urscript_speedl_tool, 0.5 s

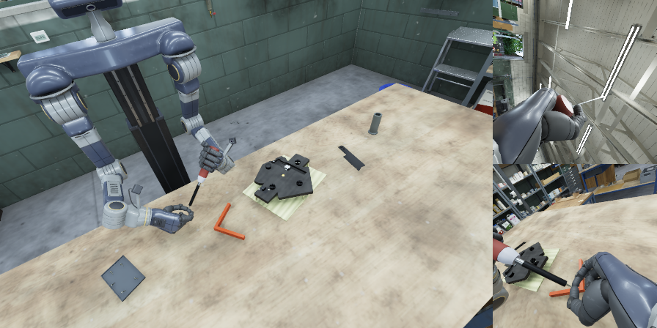R -289 677 506, 46 53 71, 78 15 -61, 0, tips 18 39 106, 19 51 108, 7 45 62, -10 43 56, -22 42 51. L -222 472 605, -60 -78 -20, -59 26 76, 0, tips 36 -63 102, 20 -35 72, 5 -34 71, -9 -31 65, -22 -30 63. Base. Camera 829, -8 68 73, 99 12 0

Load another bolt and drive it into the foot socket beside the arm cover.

speedl(in_tool([-0.013, 0.003, -0.034, 0.00, -0.06, 0.00]), a=5) # right
rq_move(251) # right
set_thumb([0.000, -0.006, 0.000]) # right
set_index([-0.002, 0.012, 0.000]) # right
set_middle([0.000, 0.000, 0.012]) # right
set_ring([0.000, -0.004, 0.013]) # right
set_little([0.000, -0.003, 0.009]) # right
speedl(in_tool([0.026, -0.007, -0.008, 0.01, -0.05, -0.01]), a=5) # left
rq_move(254) # left
set_thumb([0.000, 0.000, 0.000]) # left
set_index([0.000, 0.000, 0.000]) # left
set_middle([0.000, 0.000, 0.000]) # left
set_ring([0.000, 0.000, 0.000]) # left
set_little([0.000, 0.000, 0.000]) # left
set_base([0.000, 0.000, 0.000])
